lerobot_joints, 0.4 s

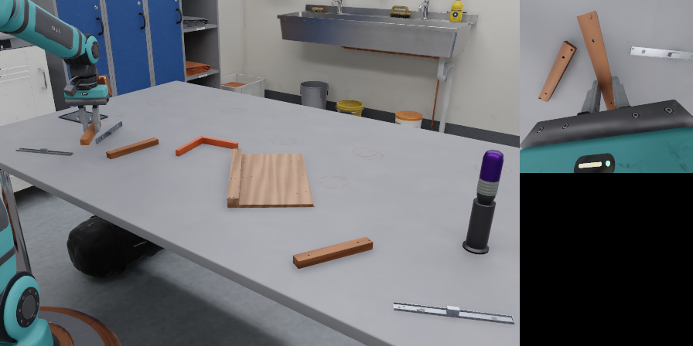R joints -52 -1 115 1 66 -11, 403 439 71, 0 1 -100, -89 46 1, 21. Base. Camera 89 -969 526, 49 77 -41, 84 -54 -1
{"j1.pos": -52.0, "j2.pos": -1.2, "j3.pos": 114.9, "j4.pos": 0.7, "j5.pos": 66.0, "j6.pos": -10.5, "grip.pos": 19, "forward.pos": 0.0, "left.pos": 0.0, "turn_left.pos": 0.0}

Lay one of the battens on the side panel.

{"j1.pos": -41.3, "j2.pos": -4.7, "j3.pos": 118.2, "j4.pos": 0.4, "j5.pos": 66.6, "j6.pos": -36.4, "grip.pos": 10, "forward.pos": 0.0, "left.pos": 0.0, "turn_left.pos": 0.0}
